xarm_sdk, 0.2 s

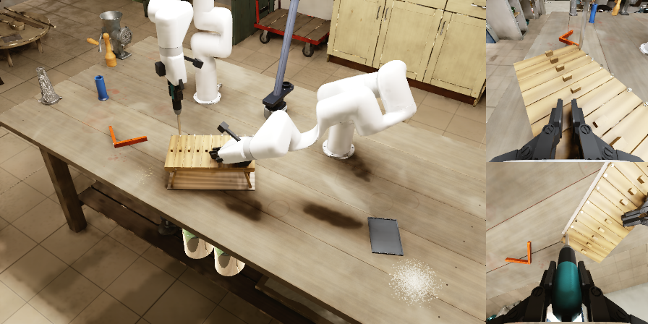R 459 -138 306, 0 0 -100, 41 91 0, 31. L 485 53 140, 5 -87 -49, -100 -6 0, 12. Camera 1419 793 1126, -63 -42 -65, -56 83 0
right.set_servo_cartesian([459.3, -138.4, 305.8, 179.8, -0.1, 155.6])
right.set_gripper_position(298)
left.set_servo_cartesian([485.2, 53.0, 140.1, 179.8, -60.6, -86.3])
left.set_gripper_position(114)

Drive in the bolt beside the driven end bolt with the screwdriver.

right.set_servo_cartesian([458.5, -139.0, 304.8, 179.9, -0.1, 155.6])
right.set_gripper_position(3)
left.set_servo_cartesian([484.6, 53.5, 135.3, 179.3, -60.2, -85.7])
left.set_gripper_position(116)
